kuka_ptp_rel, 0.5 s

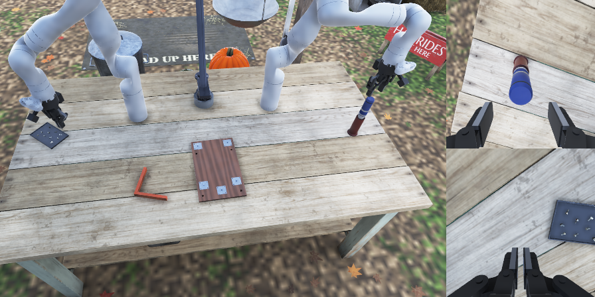R joints -10 22 63 122 -26 51 55, 231 -608 925, 1 0 -100, -55 -84 0, 6. L joints -9 34 77 93 -33 80 -110, 297 688 1029, -1 0 -100, 34 -94 0, 62. Camera 1171 -114 1844, -61 12 -78, 15 99 3

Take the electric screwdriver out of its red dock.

R: PTP_REL {A1 -20.36, A2 6.17, A3 -3.16, A4 -5.54, A5 -4.91, A6 2.27, A7 13.65}
R: GRIP(8.0)
